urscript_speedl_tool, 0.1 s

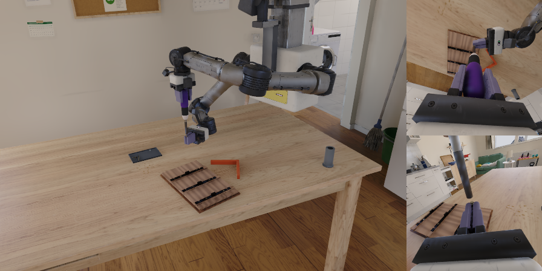R -98 629 1279, -56 0 -83, -83 0 56, 2. L -102 430 1274, -1 100 0, 80 1 61, 34. Base. Camera 763, -2 43 90, 100 4 0

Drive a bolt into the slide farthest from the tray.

speedl(in_tool([0.000, 0.000, 0.000, 0.00, 0.00, 0.00]), a=5) # right
rq_move(254) # right
speedl(in_tool([0.005, 0.000, 0.024, 0.00, 0.00, 0.00]), a=5) # left
rq_move(251) # left
set_base([0.000, 0.000, 0.00])
